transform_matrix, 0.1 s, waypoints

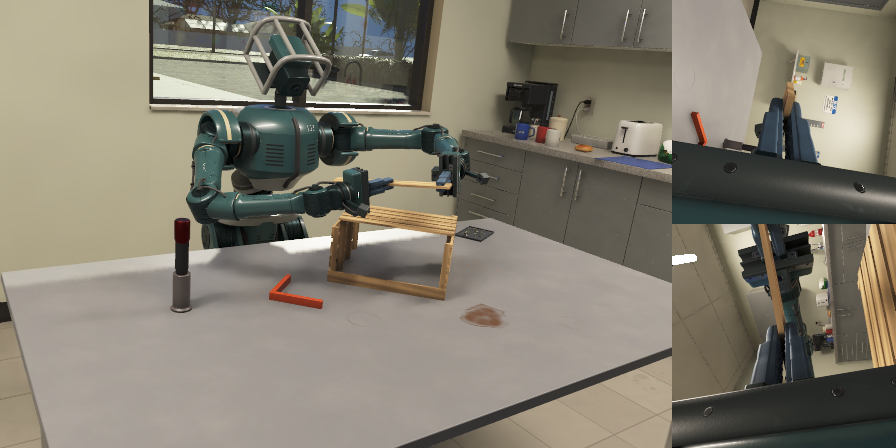R 547 45 273, 3 98 17, 1 17 -98, 5. L 654 128 288, 56 -81 -14, -1 -18 98, 5. Base. Camera 1719 -910 589, -79 54 -28, 54 83 8
right matrix: 1.000 0.006 0.030 0.547 -0.031 0.174 0.984 0.045 0.001 -0.985 0.174 0.273; gripper: 0.005
left matrix: 0.827 -0.007 0.563 0.654 0.553 -0.177 -0.814 0.128 0.105 0.984 -0.143 0.288; gripper: 0.005
base: 0.000 0.000 0.000

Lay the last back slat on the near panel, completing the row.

right matrix: 1.000 0.005 0.022 0.546 -0.022 0.173 0.985 0.045 0.001 -0.985 0.173 0.273; gripper: 0.000
left matrix: 0.827 -0.007 0.562 0.654 0.553 -0.177 -0.814 0.128 0.105 0.984 -0.143 0.289; gripper: 0.026
base: 0.000 0.000 0.001
